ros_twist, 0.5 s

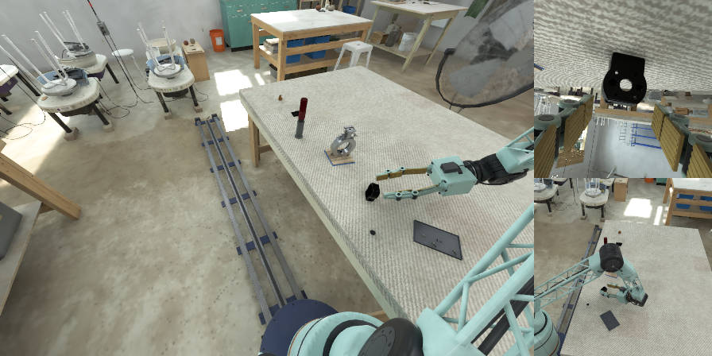R 596 -143 88, -12 92 -37, -99 -13 0, 80. Base. Head 12 50. Camera 55 226 675, 63 13 -77, 21 -98 0

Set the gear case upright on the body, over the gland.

twist: {linear: {x: 0.018, y: 0.009, z: 0.066}, angular: {x: -0.11, y: -0.01, z: 0.98}}
gripper: {position: 0.076}
cmd_vel: {linear: {x: 0.000, y: 0.000}, angular: {z: 0.000}}
head: {pan: 0.00, tilt: 0.00}
